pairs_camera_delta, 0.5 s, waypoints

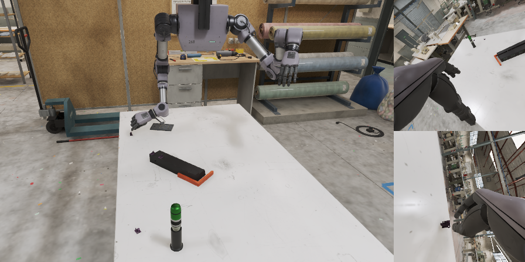R -401 -16 1744, -69 53 49, -54 8 -84, 3, tips 15 33 124, 22 60 125, 5 44 74, -11 40 66, -27 38 59. L 420 -247 1332, -1 89 45, 37 -41 83, 96, tips 15 12 123, 26 -105 124, 5 -106 125, -16 -106 122, -40 -102 103. Base. Camera 831, 2 -89 -45

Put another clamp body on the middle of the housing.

R: position x=-18 y=+24 z=+11 rotation rx=+0.4 ry=-0.6 rz=+0.1 grip=+1 thumb thumb_x=+0 thumb_y=+0 thumb_z=+0 index index_x=+0 index_y=+0 index_z=+0 middle middle_x=+0 middle_y=+0 middle_z=-1 ring ring_x=+0 ring_y=+0 ring_z=+0 little little_x=+0 little_y=+0 little_z=-1 | L: position x=+0 y=+0 z=+0 | base forward=+0 left=+0 turn_left=+0.0
